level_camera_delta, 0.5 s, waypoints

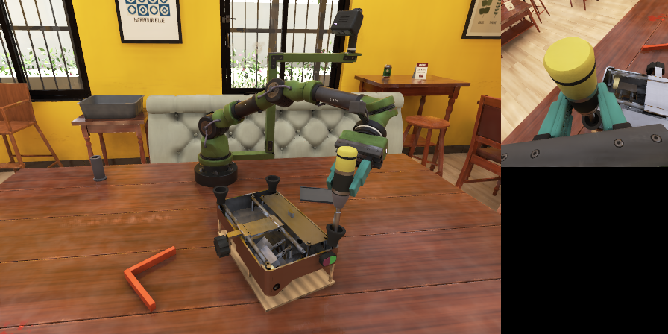R 188 281 533, -52 55 -66, -79 0 62, 37. Camera 535, 0 42 91, 100 -1 0

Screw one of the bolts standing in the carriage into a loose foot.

R500501498501500499491
